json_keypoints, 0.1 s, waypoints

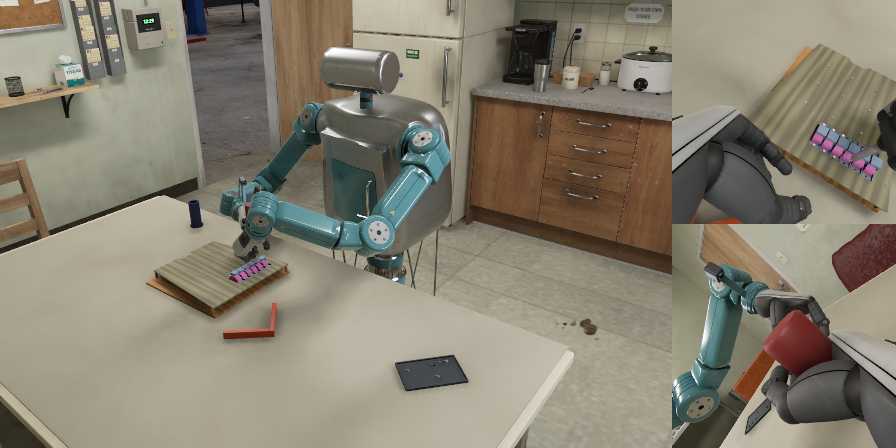R 410 -39 204, -51 86 -1, 86 51 -7, 0, tips 35 65 102, 20 39 66, 6 39 65. L 511 35 178, -66 -34 -68, -74 44 50, 14, tips 15 -26 124, 15 -68 125, 7 -44 74. Base. Camera 1216 1224 899, -57 -70 -43, -76 64 -3
{"right": {"points": [471.2, -142.6, 204.7, 401.6, -44.4, 204.3, 418.8, -34.2, 202.8], "thumb": [34.6, 64.7, 102.3], "index": [20.4, 38.9, 66.1], "middle": [6.0, 38.8, 65.0]}, "left": {"points": [589.4, 75.3, 259.2, 497.9, 42.6, 186.8, 523.4, 27.5, 169.5], "thumb": [15.0, -26.2, 124.3], "index": [15.1, -67.7, 124.9], "middle": [6.5, -43.6, 74.0]}, "base": [0.0, 0.0, 0.000]}

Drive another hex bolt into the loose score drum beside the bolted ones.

{"right": {"points": [469.7, -143.5, 187.0, 400.9, -44.6, 185.4, 418.2, -34.6, 184.2], "thumb": [33.8, 65.4, 101.8], "index": [21.2, 47.9, 57.2], "middle": [5.5, 46.1, 56.2]}, "left": {"points": [588.7, 76.0, 259.3, 497.3, 42.9, 186.8, 522.8, 27.8, 169.6], "thumb": [15.2, -26.7, 124.3], "index": [15.2, -66.6, 124.9], "middle": [6.5, -43.6, 74.1]}, "base": [-0.2, -0.2, 0.000]}
